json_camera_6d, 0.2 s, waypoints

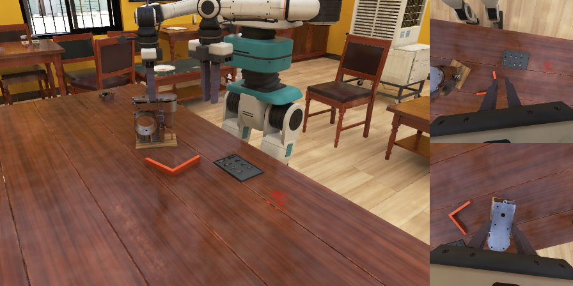R -222 -172 1173, -1 90 45, -18 -44 88, 58. L -14 -137 1004, 0 89 45, 78 28 -56, 21. Base. Camera 553, 1 -90 -44
{"right": {"position": [-0.222, -0.172, 1.173], "rotation": [-0.984, 0.075, -0.163, -0.180, -0.439, 0.880], "gripper": 0.058}, "left": {"position": [-0.014, -0.137, 1.004], "rotation": [0.624, -0.350, 0.699, 0.782, 0.280, -0.558], "gripper": 0.021}, "base": [0.000, 0.000, 0.000]}

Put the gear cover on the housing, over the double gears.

{"right": {"position": [-0.223, -0.169, 1.175], "rotation": [-0.984, 0.072, -0.165, -0.180, -0.435, 0.882], "gripper": 0.048}, "left": {"position": [-0.014, -0.136, 1.004], "rotation": [0.619, -0.350, 0.703, 0.785, 0.278, -0.554], "gripper": 0.021}, "base": [0.000, 0.000, 0.000]}
